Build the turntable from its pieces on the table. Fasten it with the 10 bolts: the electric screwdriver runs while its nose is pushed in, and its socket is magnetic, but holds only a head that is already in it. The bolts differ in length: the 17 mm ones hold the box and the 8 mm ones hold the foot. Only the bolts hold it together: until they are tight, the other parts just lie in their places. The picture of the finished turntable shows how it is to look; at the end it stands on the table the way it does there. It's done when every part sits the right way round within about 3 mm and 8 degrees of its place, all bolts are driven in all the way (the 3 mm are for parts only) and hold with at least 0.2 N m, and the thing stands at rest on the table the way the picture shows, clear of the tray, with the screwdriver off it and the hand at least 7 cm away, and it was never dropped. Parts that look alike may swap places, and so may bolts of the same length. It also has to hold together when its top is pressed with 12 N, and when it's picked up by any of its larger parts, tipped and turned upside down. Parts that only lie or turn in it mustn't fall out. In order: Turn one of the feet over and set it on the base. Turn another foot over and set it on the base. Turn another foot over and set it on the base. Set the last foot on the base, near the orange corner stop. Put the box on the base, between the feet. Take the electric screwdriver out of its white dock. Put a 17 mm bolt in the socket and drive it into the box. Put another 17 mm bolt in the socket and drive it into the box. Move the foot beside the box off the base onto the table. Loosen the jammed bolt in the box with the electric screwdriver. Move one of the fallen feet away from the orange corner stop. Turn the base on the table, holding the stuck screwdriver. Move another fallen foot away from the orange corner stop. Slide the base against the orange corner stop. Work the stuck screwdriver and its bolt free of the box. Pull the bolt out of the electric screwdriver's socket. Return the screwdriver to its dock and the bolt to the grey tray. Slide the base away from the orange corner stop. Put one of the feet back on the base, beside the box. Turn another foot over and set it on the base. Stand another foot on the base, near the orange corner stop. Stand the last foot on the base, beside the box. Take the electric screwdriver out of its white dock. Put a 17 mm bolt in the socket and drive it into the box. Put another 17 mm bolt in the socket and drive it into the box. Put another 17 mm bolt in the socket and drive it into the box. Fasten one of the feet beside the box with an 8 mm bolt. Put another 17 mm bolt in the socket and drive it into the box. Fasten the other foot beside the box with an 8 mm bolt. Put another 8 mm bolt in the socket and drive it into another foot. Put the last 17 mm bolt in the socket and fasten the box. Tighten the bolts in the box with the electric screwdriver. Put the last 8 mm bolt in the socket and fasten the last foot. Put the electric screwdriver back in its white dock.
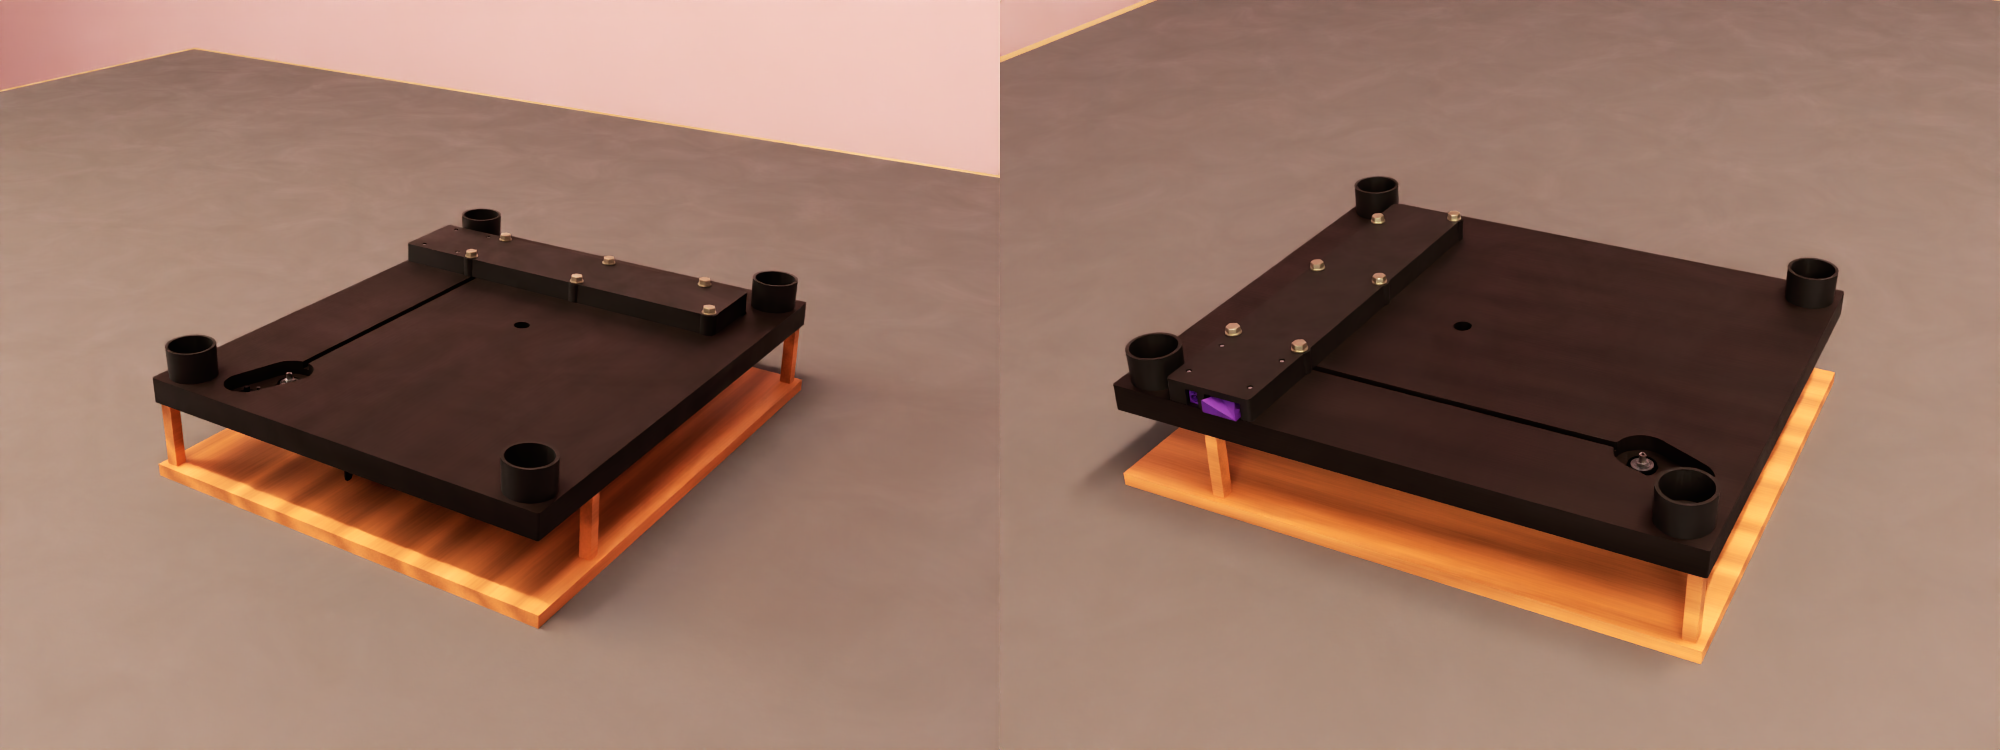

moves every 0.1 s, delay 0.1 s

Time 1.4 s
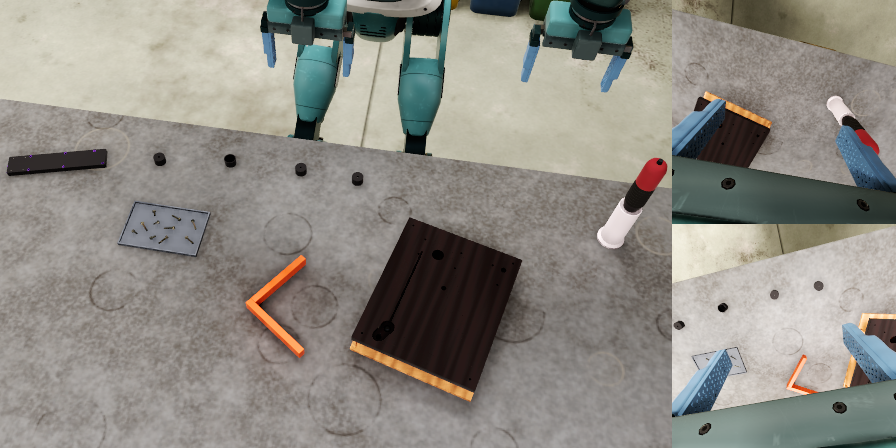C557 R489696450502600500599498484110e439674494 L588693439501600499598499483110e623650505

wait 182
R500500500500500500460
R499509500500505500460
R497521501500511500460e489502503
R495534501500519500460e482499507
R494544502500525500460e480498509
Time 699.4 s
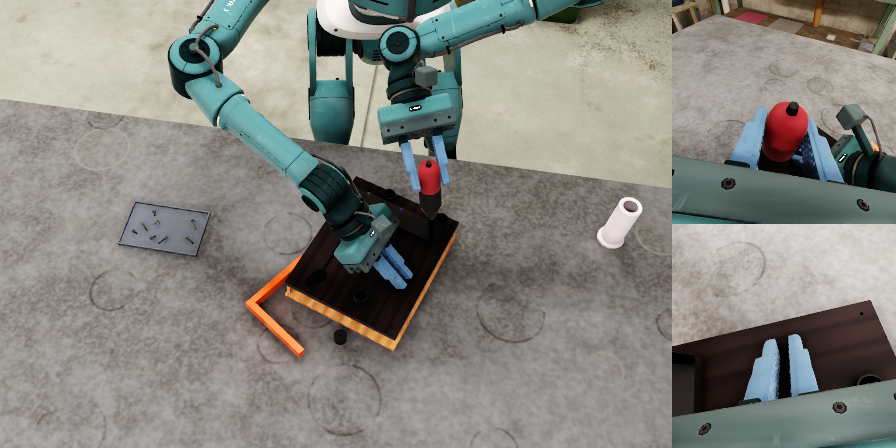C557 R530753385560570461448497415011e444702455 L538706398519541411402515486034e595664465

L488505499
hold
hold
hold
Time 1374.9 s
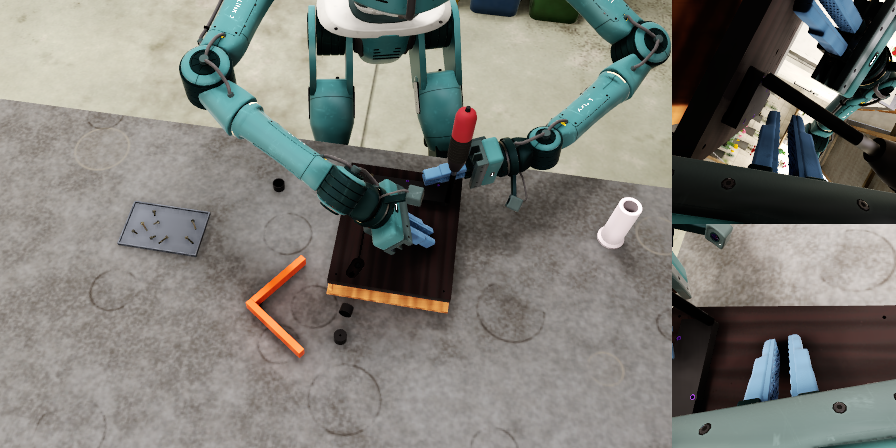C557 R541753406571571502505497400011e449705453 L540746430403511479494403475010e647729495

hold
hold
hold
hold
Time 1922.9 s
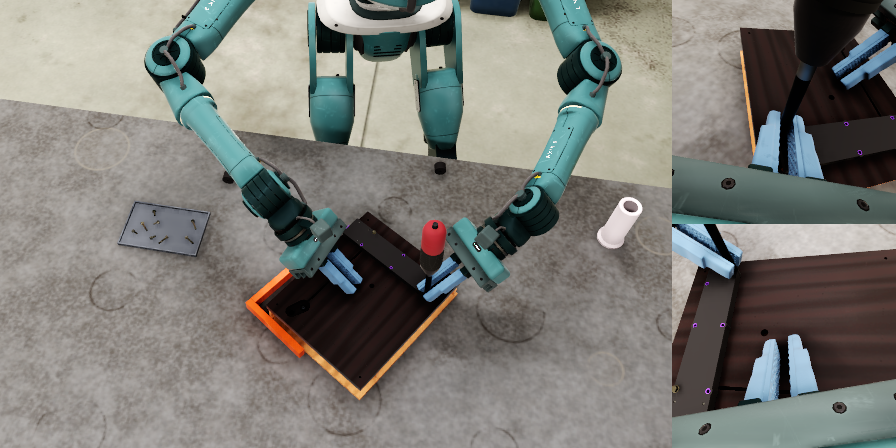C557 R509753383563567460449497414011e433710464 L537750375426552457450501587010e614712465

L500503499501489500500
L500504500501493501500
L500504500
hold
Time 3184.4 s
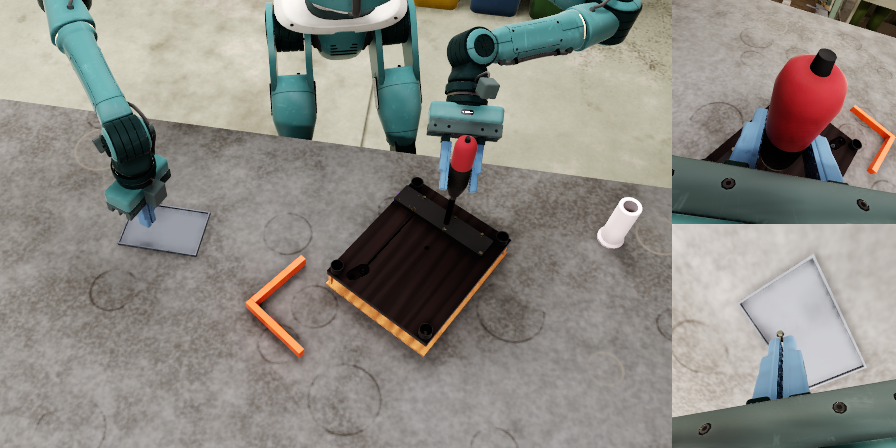C557 R422754415488599494538510592002e391683482 L549714401488552415401500514034e619699484

R546487505490479516500
R547486505490478516500
R546487505491478516500
R547487504491478516500e527494477
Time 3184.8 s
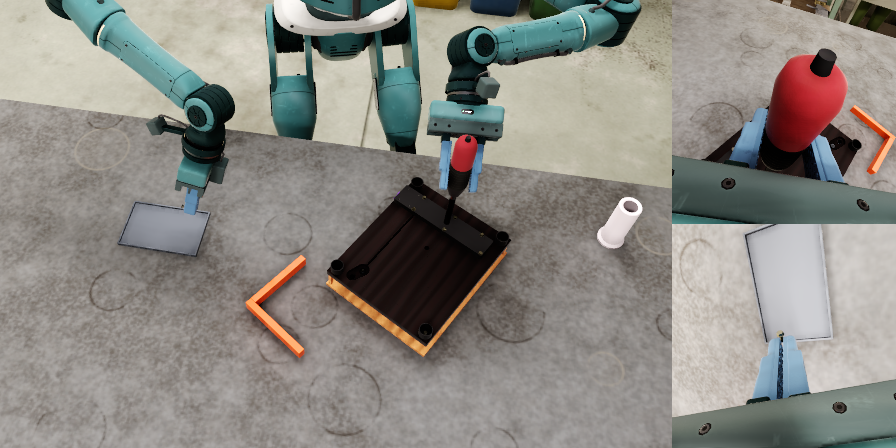C557 R443748417469591473502529596002e400677475 L549714401488552415401500514034e619699484

R548487505490478516500
R548488506490478516500
R550489506490478516500
R550492506490478516500 L498496504
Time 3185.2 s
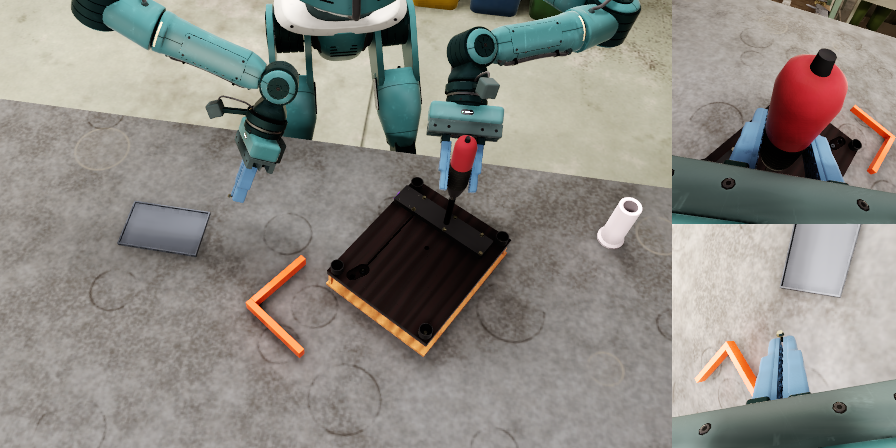C557 R465742420462576448462539584002e416674464 L549714401488552415401500514034e619699484

R552494505490477516500e548501479 L491490510500502500500
R553495504490477516500 L484482518500504500500
R553498505490477516500 L477476525500506500500
R553499505490478516500 L474472529500507500500
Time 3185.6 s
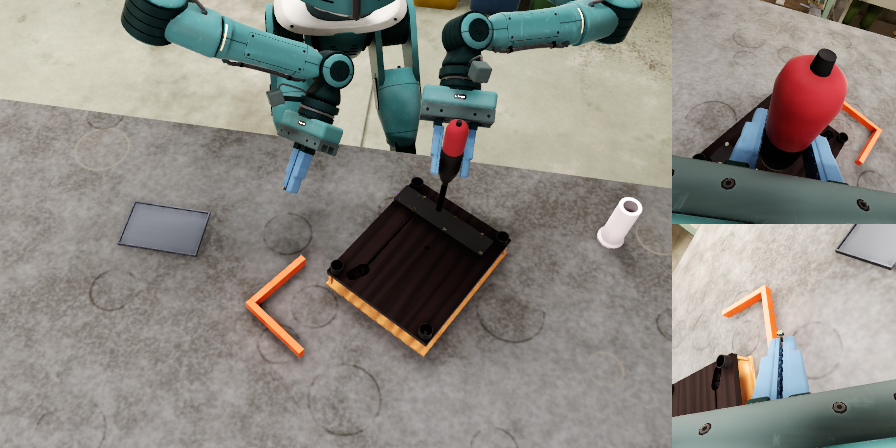C557 R485741422466560428431537563002e433674457 L544709406485552416402500518034e619697484

R555500506490477516500e558498496 L474472530500507500500
R555500506490477517500 L479481524500505500500
R556499506489477517500 L486496514500503500500
R554500506490478516500e548500510 L493507506500502500500
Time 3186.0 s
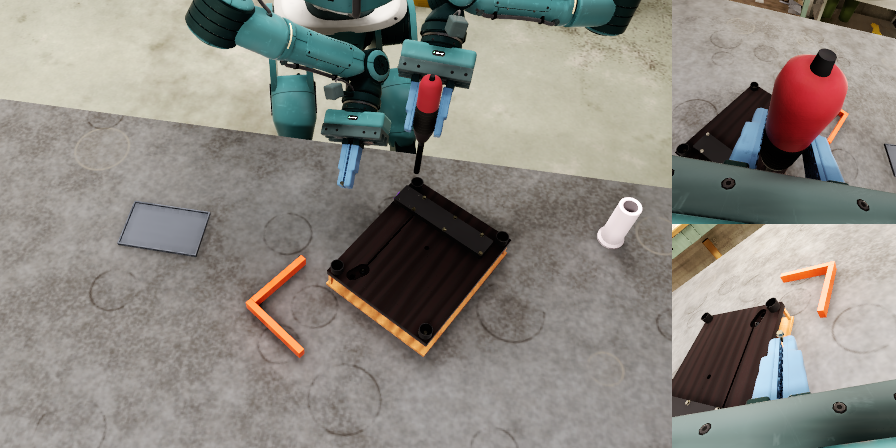C557 R513741425484538409405520525002e463674456 L534699418477552418404500527034e615691481

R553500506490478515500 L497508502
R546499506492481513500 L500506501
R534500505494485510500 L500505500
R521501504496490507500 L500505500
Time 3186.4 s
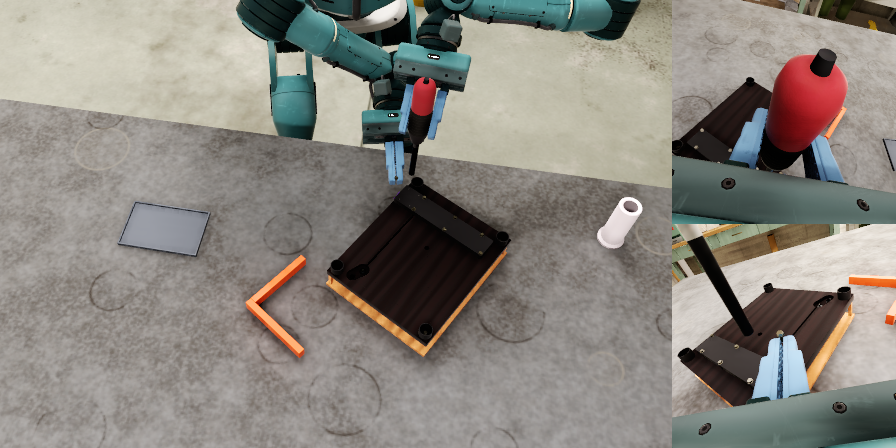C557 R531741427502526403400503498002e477674459 L533703419476552418404500528034e615693481

R509501502
L500500501
hold
hold
hold
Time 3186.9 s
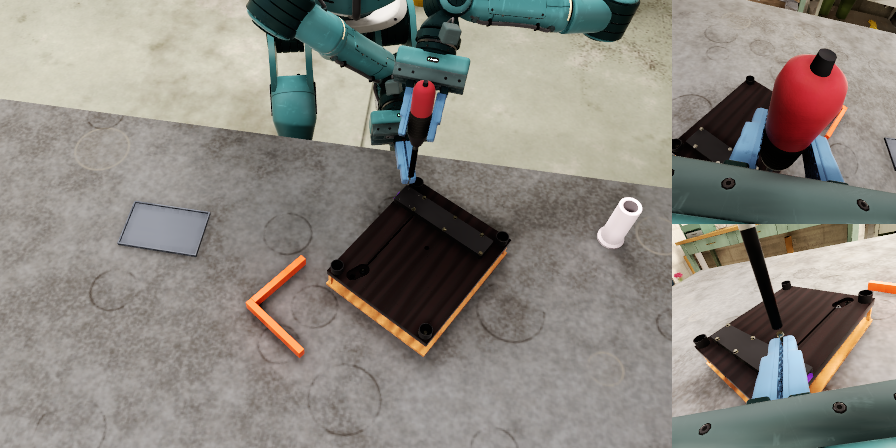C557 R535742428507524403400499492002e480674461 L533704419476552418404500528034e616694481

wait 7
L499501502
L498503503
R500499500
hold
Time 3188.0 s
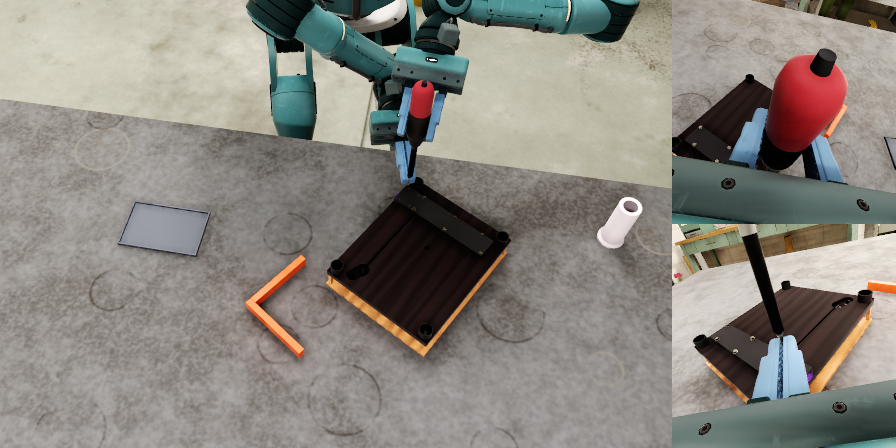C557 R535742428507524403400499492002e480674461 L533705419476552418404500528034e615694481

L500500500e501497501
Re503498501 L500501500
L500502500
hold
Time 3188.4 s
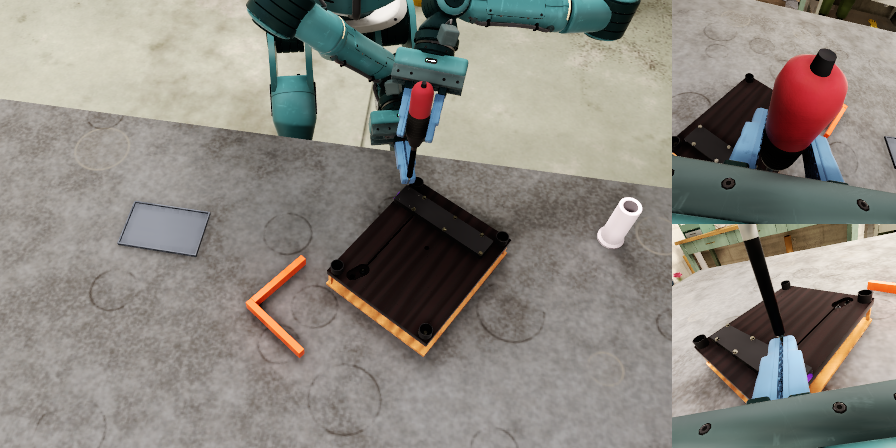C557 R535742428507524403400499492002e481673461 L532705419476552418404500528034e616693481

L500503500
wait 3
L500501500
hold
hold
L500503500
L500506500
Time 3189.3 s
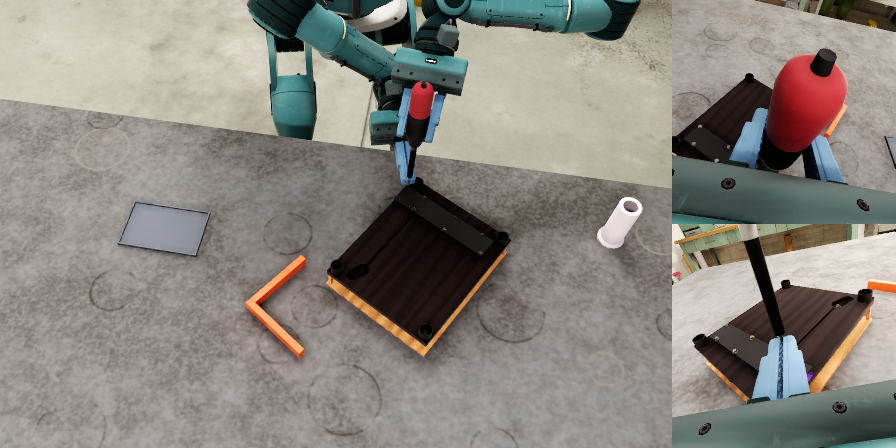C557 R535742428507524403400499492002e481673461 L532705419476552418404500528034e616693482

L500507500
L500507500
L500507500
hold
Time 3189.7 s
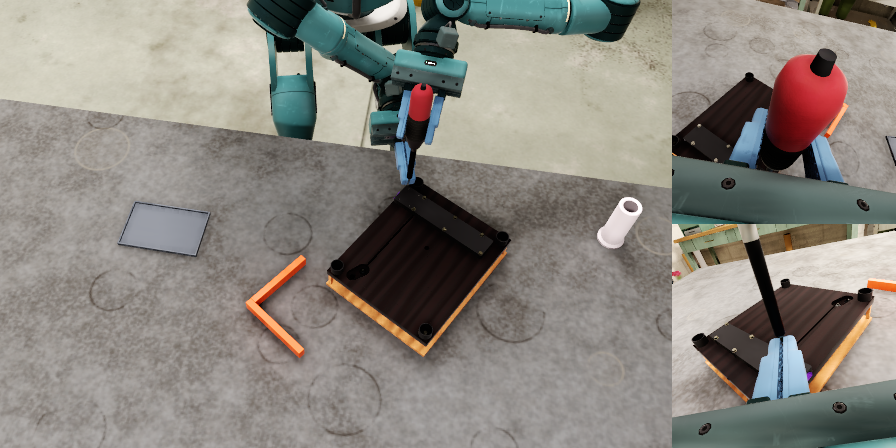C557 R535742428507525403400499492002e481674461 L532707419476551418404500528034e616694482

L500505500
hold
R500498500495500499500e501507499
R500499499491500499500e502516496
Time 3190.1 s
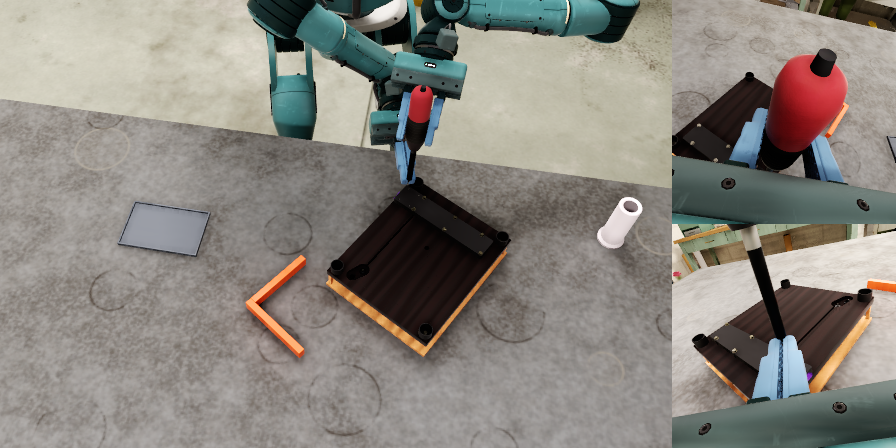C557 R535742428507524403400499493002e481675461 L533707419477551417404500527034e616695482

R500499498489500499500
R500499498489500499500 L500504501
R500499499489500499500
R500499500504500500500 L500499500500500500500
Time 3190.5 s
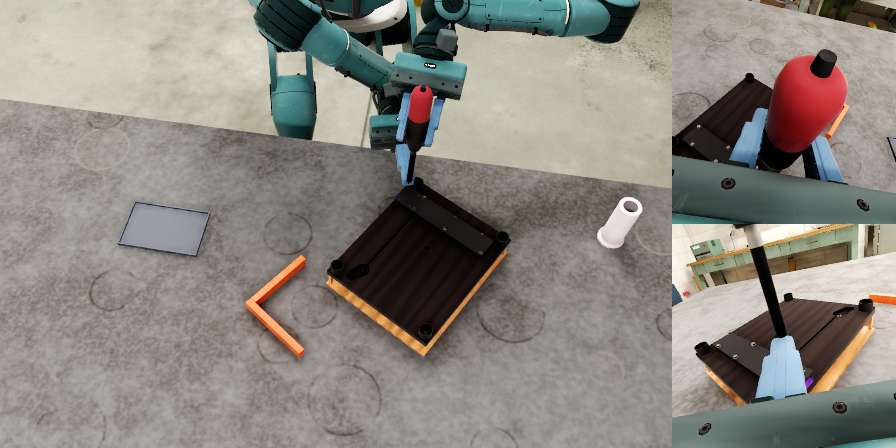C557 R535742427507509401400499493000e485681461 L533707419477550417404500527034e616695482

R500499501 L500498500
hold
hold
hold
